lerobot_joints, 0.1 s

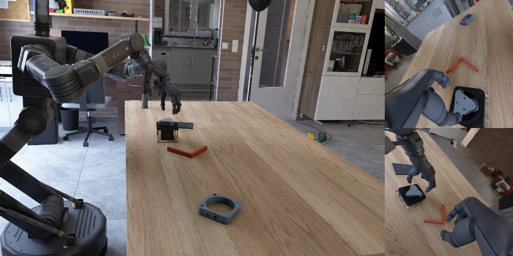R joints 76 64 -52 111 76 -79 22, 490 -284 272, 0 0 -100, 94 34 0, 11, tips 15 29 125, 15 66 125, 6 43 74, -10 40 66, -22 39 59. L joints 75 4 -64 67 61 -67 0, 576 -102 153, 0 0 -100, -58 82 0, 66, tips 15 -6 124, 23 -87 125, 6 -87 125, -10 -40 66, -22 -39 59. Torso joints 265. Base. Camera 368 -1547 536, 21 93 -31, 98 -20 5
{"right_j1.pos": 76.3, "right_j2.pos": 64.1, "right_j3.pos": -51.9, "right_j4.pos": 110.7, "right_j5.pos": 76.2, "right_j6.pos": -79.3, "right_j7.pos": 22.5, "right_grip.pos": 11, "right_thumb_x.pos": 15.2, "right_thumb_y.pos": 28.6, "right_thumb_z.pos": 124.7, "right_index_x.pos": 15.4, "right_index_y.pos": 65.8, "right_index_z.pos": 125.5, "right_middle_x.pos": 6.4, "right_middle_y.pos": 43.3, "right_middle_z.pos": 74.3, "right_ring_x.pos": -10.4, "right_ring_y.pos": 40.5, "right_ring_z.pos": 66.1, "right_little_x.pos": -21.6, "right_little_y.pos": 39.0, "right_little_z.pos": 59.5, "left_j1.pos": 74.8, "left_j2.pos": 3.7, "left_j3.pos": -63.7, "left_j4.pos": 66.6, "left_j5.pos": 61.5, "left_j6.pos": -66.7, "left_j7.pos": 0.3, "left_grip.pos": 69, "left_thumb_x.pos": 15.1, "left_thumb_y.pos": -6.3, "left_thumb_z.pos": 124.4, "left_index_x.pos": 23.5, "left_index_y.pos": -87.3, "left_index_z.pos": 125.5, "left_middle_x.pos": 6.1, "left_middle_y.pos": -87.1, "left_middle_z.pos": 125.1, "left_ring_x.pos": -9.9, "left_ring_y.pos": -40.2, "left_ring_z.pos": 65.7, "left_little_x.pos": -21.6, "left_little_y.pos": -38.8, "left_little_z.pos": 59.3, "t1.pos": 264.6, "forward.pos": 0.0, "left.pos": 0.0, "turn_left.pos": 0.0}

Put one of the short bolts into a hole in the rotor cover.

{"right_j1.pos": 76.3, "right_j2.pos": 64.2, "right_j3.pos": -51.9, "right_j4.pos": 110.7, "right_j5.pos": 76.2, "right_j6.pos": -79.2, "right_j7.pos": 22.5, "right_grip.pos": 12, "right_thumb_x.pos": 15.3, "right_thumb_y.pos": 28.6, "right_thumb_z.pos": 124.7, "right_index_x.pos": 15.3, "right_index_y.pos": 65.5, "right_index_z.pos": 125.4, "right_middle_x.pos": 6.4, "right_middle_y.pos": 43.4, "right_middle_z.pos": 74.5, "right_ring_x.pos": -10.5, "right_ring_y.pos": 40.2, "right_ring_z.pos": 65.9, "right_little_x.pos": -21.0, "right_little_y.pos": 38.9, "right_little_z.pos": 59.4, "left_j1.pos": 77.0, "left_j2.pos": 3.4, "left_j3.pos": -62.6, "left_j4.pos": 67.1, "left_j5.pos": 62.5, "left_j6.pos": -69.3, "left_j7.pos": 1.0, "left_grip.pos": 69, "left_thumb_x.pos": 15.1, "left_thumb_y.pos": -6.6, "left_thumb_z.pos": 124.4, "left_index_x.pos": 23.5, "left_index_y.pos": -87.5, "left_index_z.pos": 125.5, "left_middle_x.pos": 6.0, "left_middle_y.pos": -86.6, "left_middle_z.pos": 125.1, "left_ring_x.pos": -9.9, "left_ring_y.pos": -40.5, "left_ring_z.pos": 65.4, "left_little_x.pos": -21.5, "left_little_y.pos": -38.8, "left_little_z.pos": 59.3, "t1.pos": 264.6, "forward.pos": 0.1, "left.pos": -0.1, "turn_left.pos": 0.0}
